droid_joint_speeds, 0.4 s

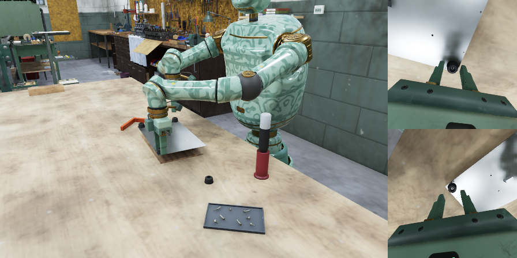R joints 76 26 -67 110 122 -137 -22, 456 -89 865, 0 0 -100, 50 86 0, 38. L joints 85 21 -75 60 107 -109 73, 633 173 817, 0 1 -100, 0 100 1, 38. Torso joints 239. Base. Camera 959 1029 1251, -44 -82 -37, -88 48 -2

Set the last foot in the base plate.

[0.04, 0.00, -0.01, 0.00, 0.04, 0.00, 0.02, 0.65, 0.10, 0.04, 0.00, 0.08, 0.14, -0.14, 0.11, 0.65, 0.000, 0.000, 0.000, 0.000]
